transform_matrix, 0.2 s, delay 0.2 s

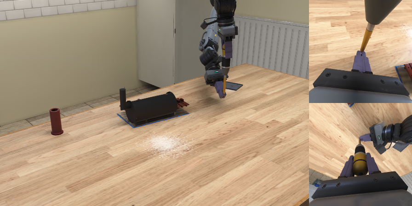R 482 1 259, 7 10 -99, -82 57 0, 36. L 467 6 71, 72 -32 -61, -42 -91 -1, 2. Base. Camera 1435 -1183 647, -71 59 -38, 64 77 -1
right matrix: -0.567 -0.820 0.069 0.482 -0.814 0.572 0.100 0.001 -0.122 0.000 -0.993 0.259; gripper: 0.036
left matrix: 0.549 -0.416 0.725 0.467 -0.262 -0.909 -0.323 0.006 0.794 -0.012 -0.608 0.071; gripper: 0.002
base: 0.000 0.000 0.000

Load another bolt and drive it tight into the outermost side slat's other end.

right matrix: -0.568 -0.820 0.070 0.483 -0.814 0.572 0.100 0.002 -0.122 0.000 -0.992 0.258; gripper: 0.000
left matrix: 0.549 -0.416 0.725 0.467 -0.262 -0.909 -0.323 0.006 0.794 -0.013 -0.608 0.071; gripper: 0.000
